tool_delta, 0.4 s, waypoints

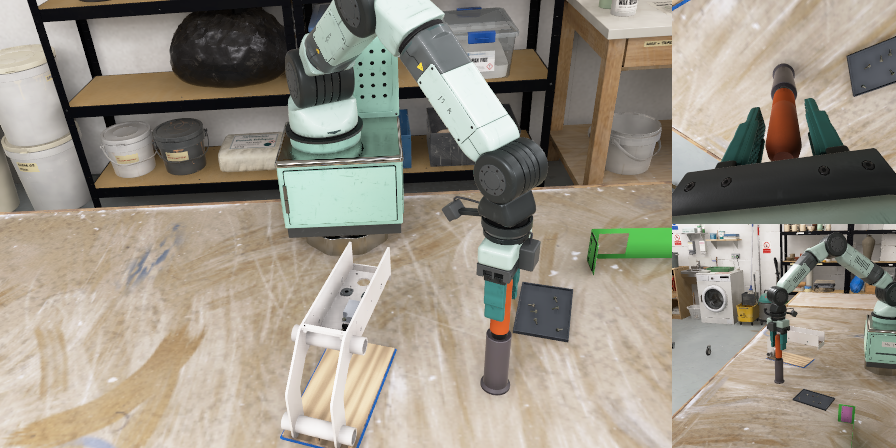R 201 639 760, 1 100 0, 52 -1 85, 47. Camera 1579, -4 54 84, 100 8 0

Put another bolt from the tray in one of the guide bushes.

R500499423500500500509
